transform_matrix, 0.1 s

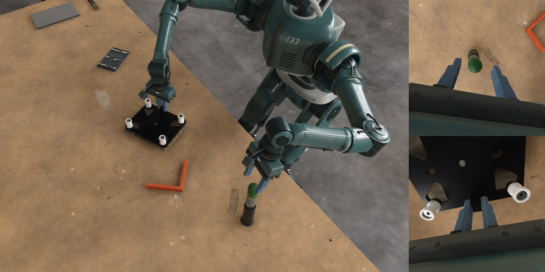R 521 -196 59, 0 0 -100, 42 -91 0, 18. L 524 376 258, 26 -3 -97, -13 -99 0, 56. Base. Camera 988 813 1256, -34 -52 -78, -83 55 0
right matrix: 0.907 0.422 -0.001 0.521 0.422 -0.907 -0.001 -0.196 -0.002 0.000 -1.000 0.059; gripper: 0.018
left matrix: 0.958 -0.132 0.256 0.524 -0.127 -0.991 -0.034 0.376 0.258 0.000 -0.966 0.258; gripper: 0.056
base: 0.000 0.000 0.000

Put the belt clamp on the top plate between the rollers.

right matrix: 0.907 0.422 0.000 0.522 0.422 -0.907 -0.001 -0.197 -0.001 0.000 -1.000 0.057; gripper: 0.010
left matrix: 0.958 -0.132 0.256 0.523 -0.127 -0.991 -0.034 0.376 0.258 0.000 -0.966 0.258
